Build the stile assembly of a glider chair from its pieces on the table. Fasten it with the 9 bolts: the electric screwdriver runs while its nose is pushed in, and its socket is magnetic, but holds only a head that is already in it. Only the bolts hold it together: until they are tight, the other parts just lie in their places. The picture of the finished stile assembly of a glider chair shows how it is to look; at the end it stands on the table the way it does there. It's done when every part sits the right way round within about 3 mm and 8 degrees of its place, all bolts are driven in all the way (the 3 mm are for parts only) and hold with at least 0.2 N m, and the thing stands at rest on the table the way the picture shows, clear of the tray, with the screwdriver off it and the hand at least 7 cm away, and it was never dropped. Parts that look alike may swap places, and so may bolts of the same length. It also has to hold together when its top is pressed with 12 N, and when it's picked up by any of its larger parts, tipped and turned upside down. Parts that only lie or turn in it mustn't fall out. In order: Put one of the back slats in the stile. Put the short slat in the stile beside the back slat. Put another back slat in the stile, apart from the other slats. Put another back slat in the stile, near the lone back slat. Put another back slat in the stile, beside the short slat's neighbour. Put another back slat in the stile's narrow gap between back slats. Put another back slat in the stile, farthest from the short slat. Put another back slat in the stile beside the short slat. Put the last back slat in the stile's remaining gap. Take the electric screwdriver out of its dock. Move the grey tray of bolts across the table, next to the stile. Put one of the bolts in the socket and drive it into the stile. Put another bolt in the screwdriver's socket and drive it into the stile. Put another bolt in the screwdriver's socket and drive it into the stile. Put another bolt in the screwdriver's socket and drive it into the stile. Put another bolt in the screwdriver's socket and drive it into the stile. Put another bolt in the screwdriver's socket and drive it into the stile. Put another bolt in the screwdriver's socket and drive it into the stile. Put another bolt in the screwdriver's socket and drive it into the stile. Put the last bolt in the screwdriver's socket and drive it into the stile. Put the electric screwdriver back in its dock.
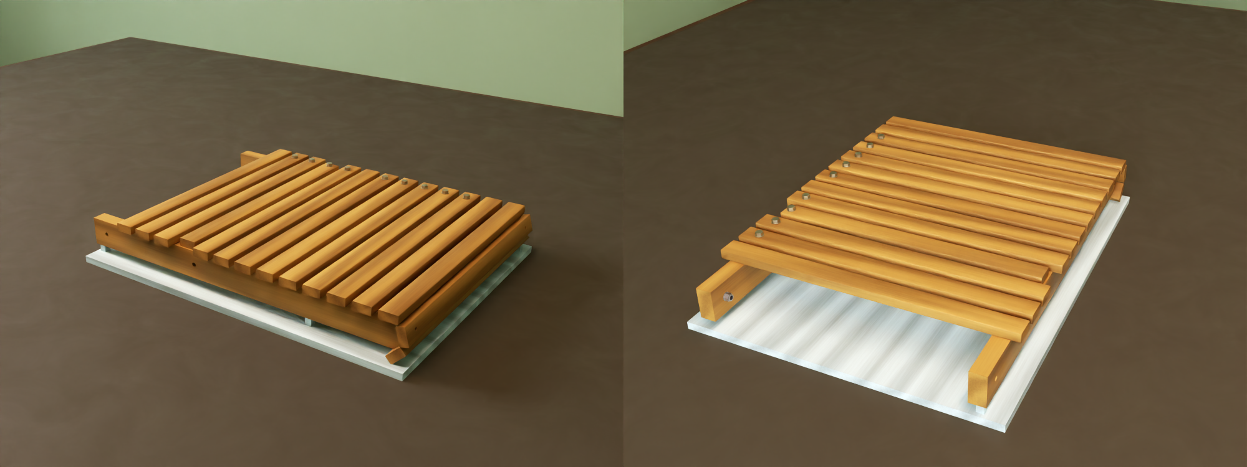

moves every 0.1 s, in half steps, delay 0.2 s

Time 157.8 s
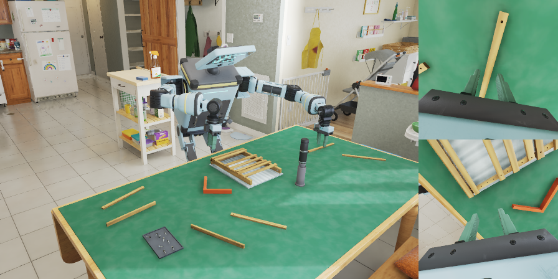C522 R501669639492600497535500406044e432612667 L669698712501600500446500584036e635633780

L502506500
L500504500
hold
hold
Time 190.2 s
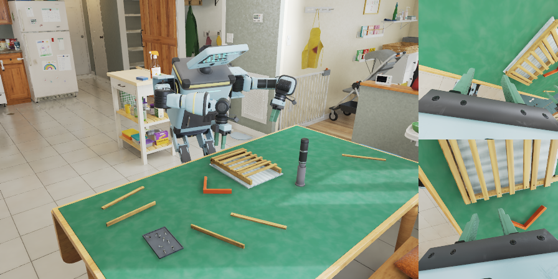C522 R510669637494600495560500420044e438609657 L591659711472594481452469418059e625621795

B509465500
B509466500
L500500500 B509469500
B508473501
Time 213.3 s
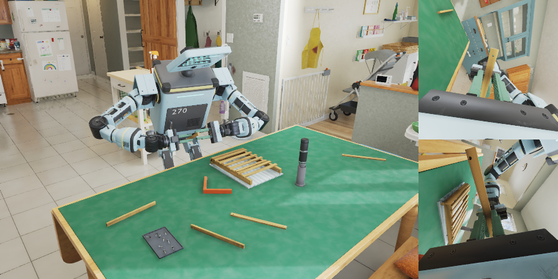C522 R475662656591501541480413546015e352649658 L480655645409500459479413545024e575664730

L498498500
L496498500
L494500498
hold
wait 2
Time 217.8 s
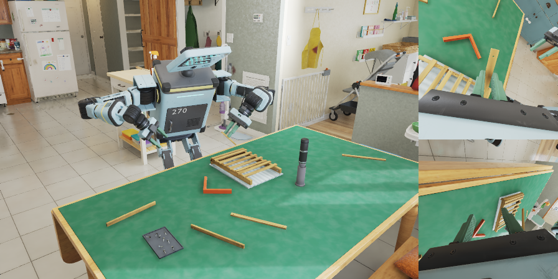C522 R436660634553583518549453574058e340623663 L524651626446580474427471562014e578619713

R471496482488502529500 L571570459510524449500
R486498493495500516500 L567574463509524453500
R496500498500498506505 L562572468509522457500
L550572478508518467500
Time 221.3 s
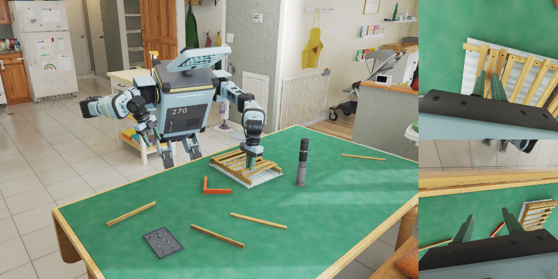C522 R429659630533594508559473576060e343622659 L548688614494600495441500580014e549625693

hold
L500502498
L500502496
L500504496
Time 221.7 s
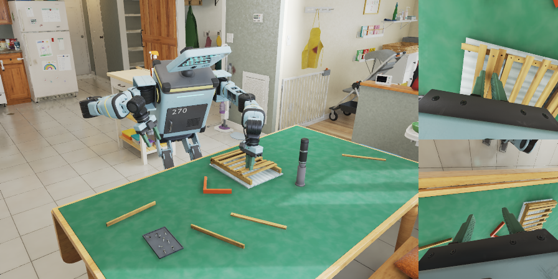C522 R429659630533594508559473576060e343622659 L548688614493600495441500581014e550625694

L500504496
L502502496498500500500
L502502498
L500502502
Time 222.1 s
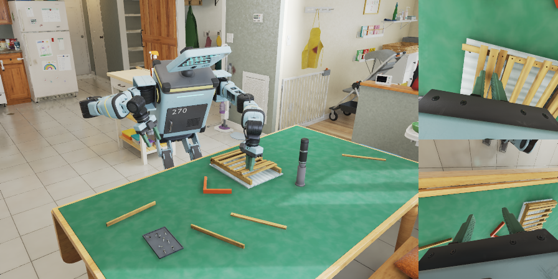C522 R429659630533594508559473576060e343622659 L548688614493600495441500580014e548626693

L498504504
hold
L498502504
L498502504
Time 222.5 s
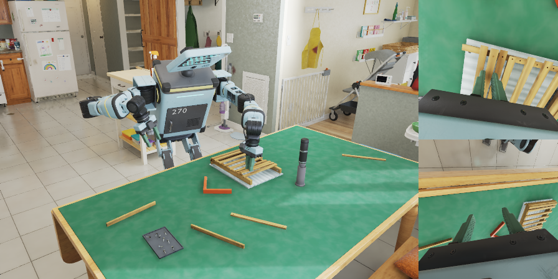C522 R429659630533594508559473576060e343622659 L547689614493600495441500581014e550626693

L498502502
L500502498
L500504496
L500504496
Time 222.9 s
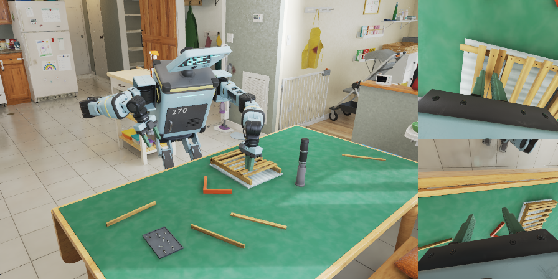C522 R429659630533594508559473576060e343622659 L547689614493600495441500581014e550626694

L500502496
L502500496
L500502498
hold
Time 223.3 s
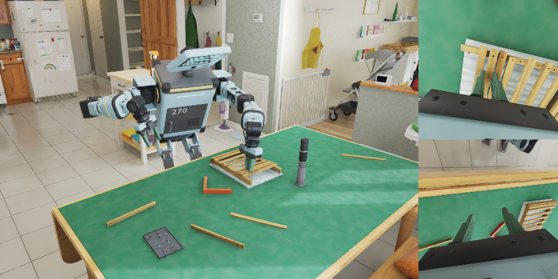C522 R429659630533594508559473576060e343622659 L547690613493600495440500580014e548627693

L498502500
L496502500
hold
hold
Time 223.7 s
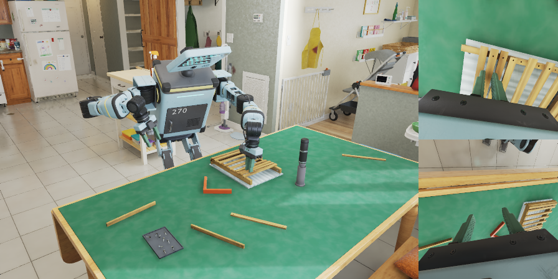C522 R429659630533594508559473576060e343622659 L547690613494600495440500580014e548627693

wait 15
L498498498
hold
hold
L498498500500500500514
L498498500500500500505
hold
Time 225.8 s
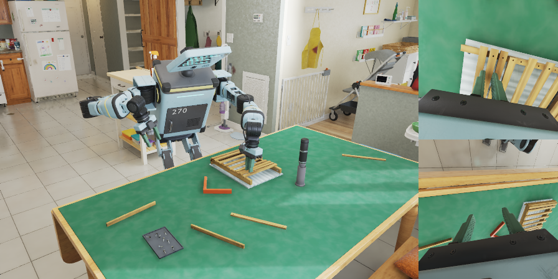C522 R429659630533594508559473576060e343622659 L547690614493600495440500580022e548627693

hold
hold
hold
hold
L500496500
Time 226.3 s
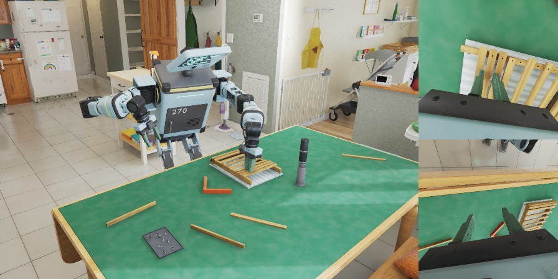C522 R429659630533594508559473576060e343622659 L547690613493600495440500580019e548627693

L500490500500500500503
L502480500
L502466502500500500509
L500448502
L498436500500500500510
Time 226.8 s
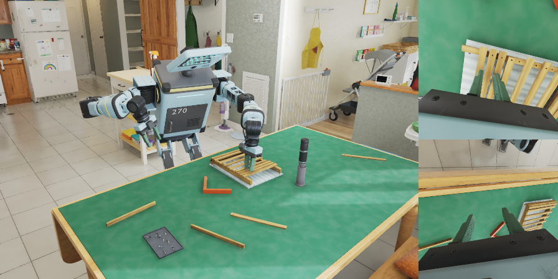C522 R429659630533594508559473576060e343622659 L547688613493600495440500580022e549625693

L498430500
L500436500500500502504
L500452500
L500472500
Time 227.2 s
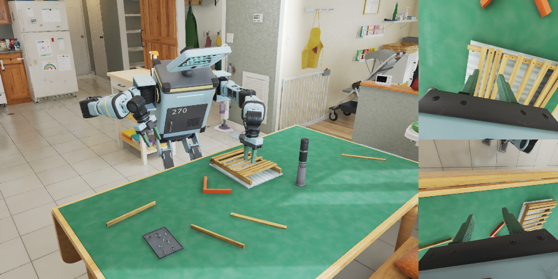C522 R429659630533594508559473576060e343622659 L547673614493600495440500580044e551617694

L500488500
L500496500
L500500500
hold
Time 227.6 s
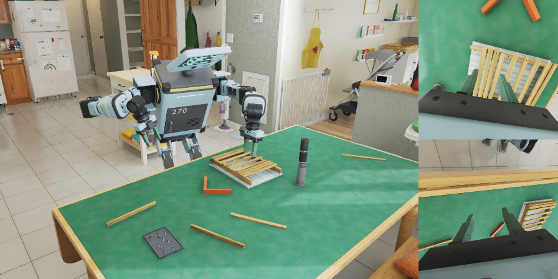C522 R429659630533594508559473576060e343622659 L547668614493600495440500580044e551615694

hold
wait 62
B500497502
B501492506
B502487510
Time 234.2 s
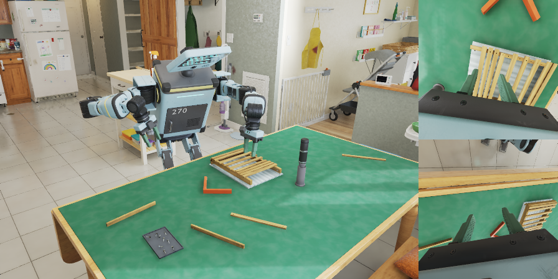C522 R429659630533594508559473576060e343622659 L547668614493600495440500580044e551615693

B502481513
B503477516
B504473520
B504469522
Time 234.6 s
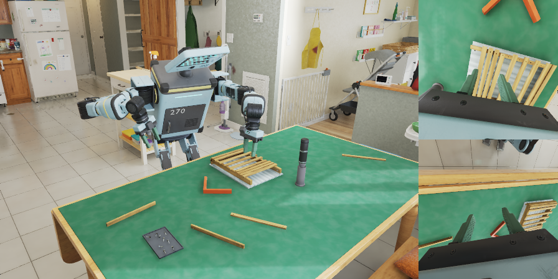C522 R428659627532594509557473578060e342622654 L546668613493600494438500579044e548615693

B504466524
B505465525
B505464526
B505464527
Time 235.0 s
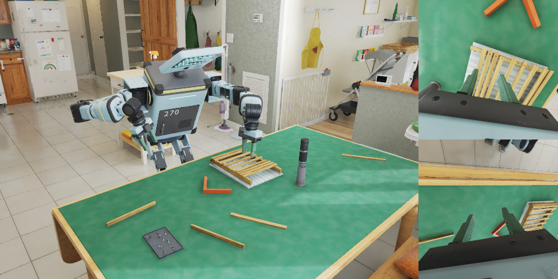C522 R425659617532594511551473582060e337622635 L544668613493600494433500574044e539615692

B505465526
B505466525
R500500500 B504469523
B503472521
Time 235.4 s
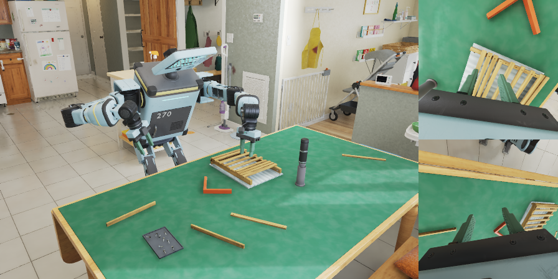C522 R424659608531594513545473585060e335622622 L543668612494600493428500569044e533615691

B503476517
B503480514
B502485511
B501490507
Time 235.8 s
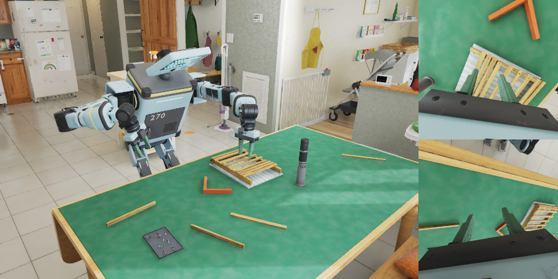C522 R423659600530594515539473588060e333622609 L541668611494600493423500564044e527615690

hold
hold
hold
hold
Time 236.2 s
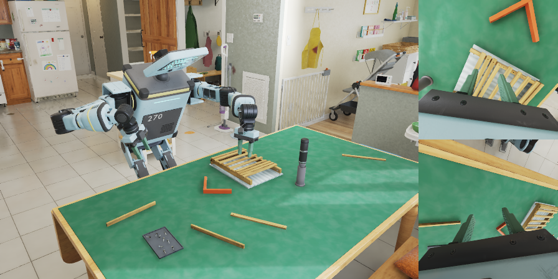C522 R422659597530594516538473589060e332622603 L541668611494600493422500562044e524615689

hold
hold
hold
hold
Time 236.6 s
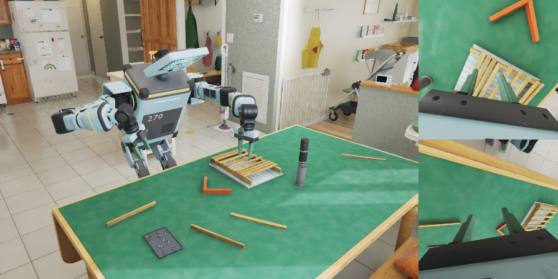C522 R423659597530594516538473589060e332622604 L541668611494600493422500563044e524615689

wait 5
R500500500500502500504
R496502496502508500500
R493506491506518502500
R489512481510538505500
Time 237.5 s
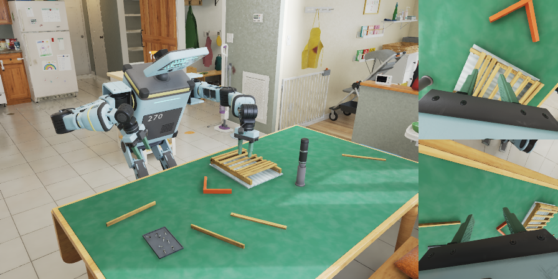C522 R423659597530594516539473588064e332622604 L541668611494600493422500563044e524615689

R484516473514556505506
R477520464520570507500
R473522458523580508505
R473524454524586506500
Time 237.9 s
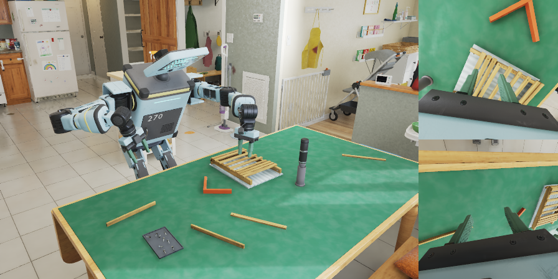C522 R420662592531594514565468569070e330622605 L541668611494600493422500563044e524615689

R473524454524588506505
R473524456526586506500
R473526458526586504505
R471526460528588504500
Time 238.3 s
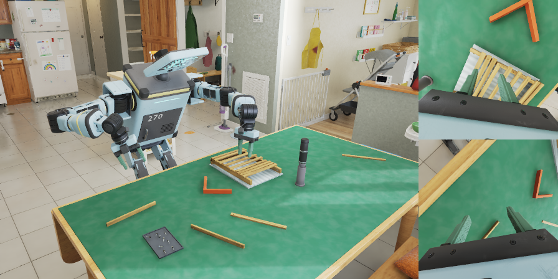C522 R414667582534593510593465509080e325622608 L541668611494600493422500563044e524615689

R473524458528588502505
R473524458528586502500
R473526456530586500505
R473526456530586498500
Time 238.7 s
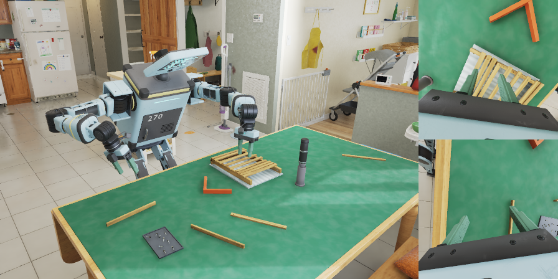C522 R408672573537593506578472444090e322622610 L541668611494600493422500563044e524615689

R475524456528582498503
R475522460528576498500
R478520466524566498500
R486514477516548499500
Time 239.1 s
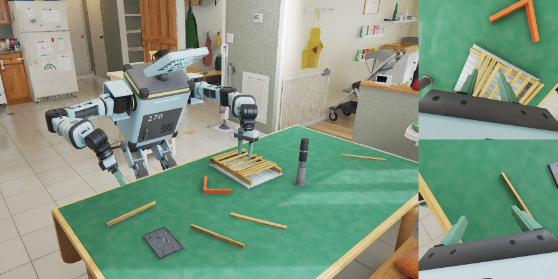C522 R402678564541591502529489405098e321623612 L541668611494600493422500563044e524615689

R491508487510530499500
R494502494506514498500
R498500498502504500505
hold
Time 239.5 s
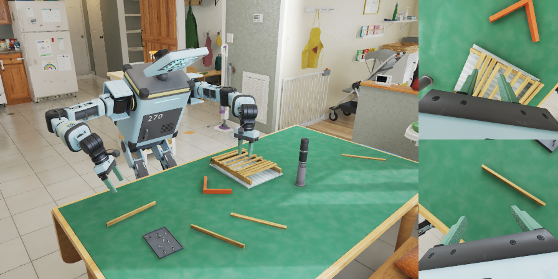C522 R399680559542591499497501400098e320623612 L541668611494600493422500563044e524615689

R502500500500500500497
hold
hold
hold
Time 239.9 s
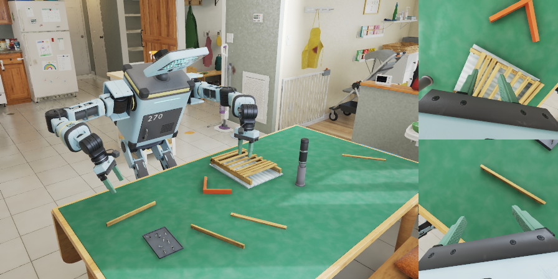C522 R399680559542591499496501400100e321623612 L541668611494600493422500563044e524615689

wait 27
R502502496498496502493
R509504491496490506500
R520508479493478514483
R533514460488460523500
R546518445484446531474
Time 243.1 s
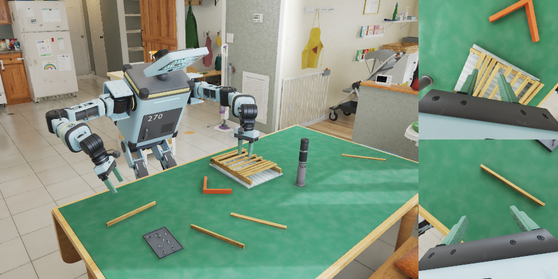C522 R401681558539592500502499400086e324625609 L541668611494600493422500563044e524615689

R555522436483436535500
R555526436487434537477
R548530443490442533500
R535536456494454526496
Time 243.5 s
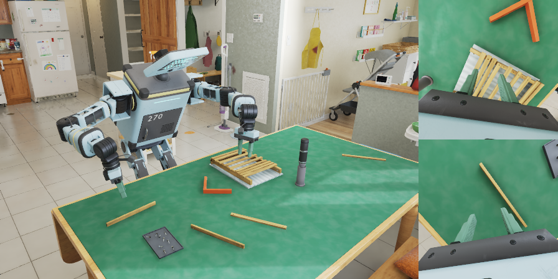C522 R409685548521598501537493407053e342630600 L541668611494600493422500563044e524615689

R520538471497472516500
R509536485497486510500
R502528494
R500518498
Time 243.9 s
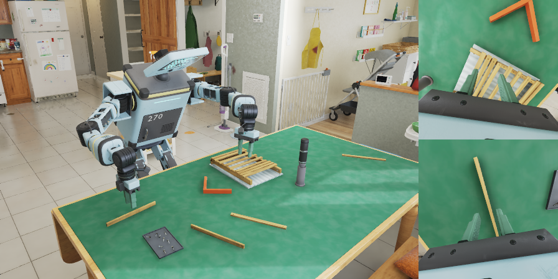C522 R418692538502600501567500426036e364633594 L541668611494600493422500563044e524615689

R500508500
hold
hold
hold
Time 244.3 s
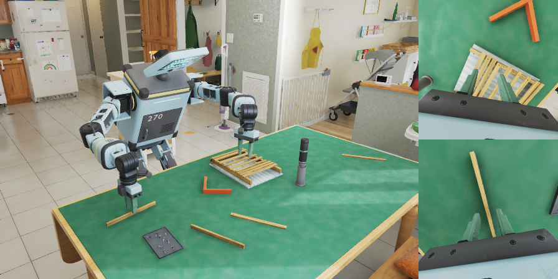C522 R418696537499600500569501427036e366635594 L541668611494600493422500563044e524615689

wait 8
R500502500
R502508498
R502516500
R500522500
R498522500
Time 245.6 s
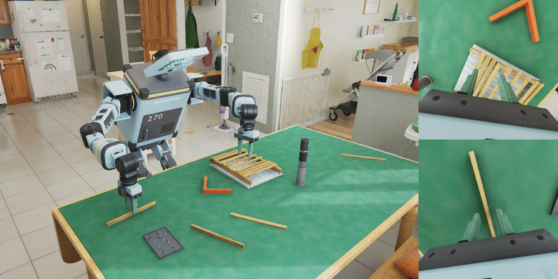C522 R418697537500600500569501427036e366635594 L541668611494600493422500563044e524615689

R498518500
R500510500
hold
hold
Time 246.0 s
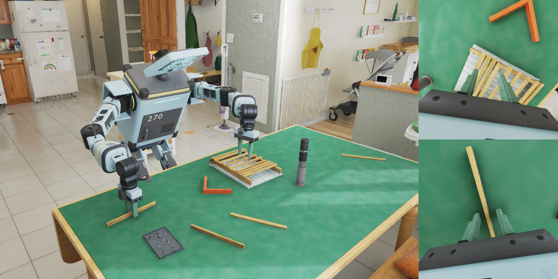C522 R418701537499600500569501427036e367637594 L541668611494600493422500563044e524615689

R498500500500500500464
hold
R500500500
hold
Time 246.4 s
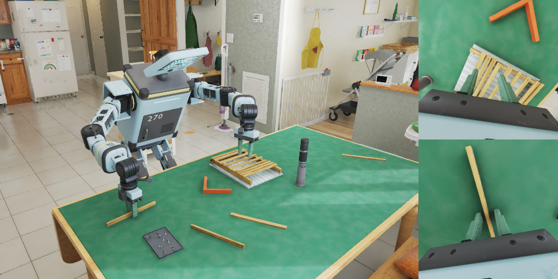C522 R418701537499600500569501427013e367637594 L541668611494600493422500563044e524615689

hold
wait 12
R500496500
R500490502 L498498502500502500500
R500476502 L496496504498504502500
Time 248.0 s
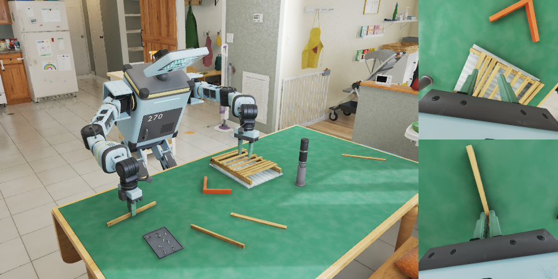C522 R418701537500600500569501427006e367637594 L541668611494600493422500563044e524615689

R502460502 L492496505496506504500
R506448504500492500500 L489494507496508506504
R509448513504478500500 L485494509494510506500
R514454523506460498500 L481492511491512507500
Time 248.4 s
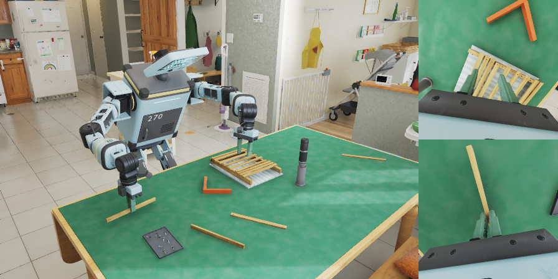C522 R418694538500600500570500429006e365634594 L539667612492599491425500566046e528615692

R525464536508440497500e500480496 L481490515489514507500
R533474545510424497500 L479486515489516509500
R538482551512412495500 L475484516487518511500
R540486553515408493500 L471484518485520511500
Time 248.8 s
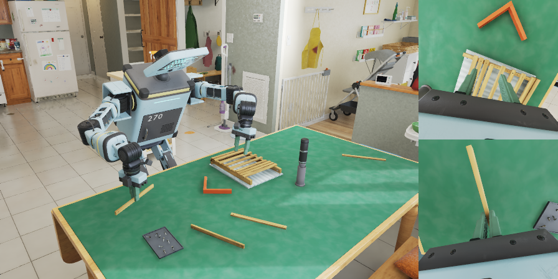C522 R422686544500600505590502456006e365631593 L536665614487598486431501572048e533615698

R542484553515406489500 L470484522483522511505
R544482553513408487500 L468484522483522511504
R542484553513408485500 L468484522481522511500
R544484553515408483500 L468484522481522511500
